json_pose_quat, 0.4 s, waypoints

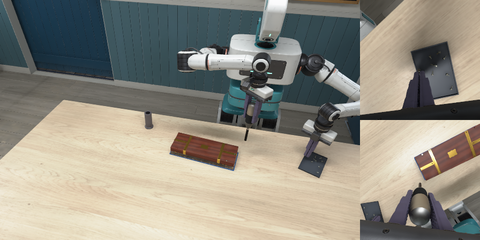R 387 -31 240, -1 1 -100, -66 -75 0, 37. L 336 270 37, -5 -3 -100, 51 86 -6, 2. Base. Camera 1331 -130 938, -76 -17 -62, -22 97 0
{"right": {"position": [0.387, -0.031, 0.240], "rotation": [0.001, -0.935, 0.354, 0.004], "gripper": 0.037}, "left": {"position": [0.336, 0.270, 0.037], "rotation": [0.022, -0.267, -0.963, 0.023], "gripper": 0.002}, "base": [0.000, 0.000, 0.000]}

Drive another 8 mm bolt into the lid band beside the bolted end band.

{"right": {"position": [0.352, -0.001, 0.231], "rotation": [0.001, -0.933, 0.361, 0.005], "gripper": 0.000}, "left": {"position": [0.339, 0.220, 0.058], "rotation": [0.106, -0.151, -0.977, 0.108], "gripper": 0.000}}
